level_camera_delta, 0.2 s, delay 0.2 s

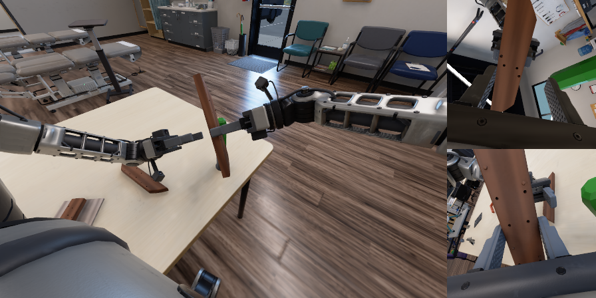R -13 256 317, -94 35 -1, 21 58 79, 45. L -82 288 334, 94 -34 0, 21 58 79, 67. Base. Head 25 45. Camera 508, 0 71 71, 100 0 0

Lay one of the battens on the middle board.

R498500500500500500490 L498500500 B496500503 E500500
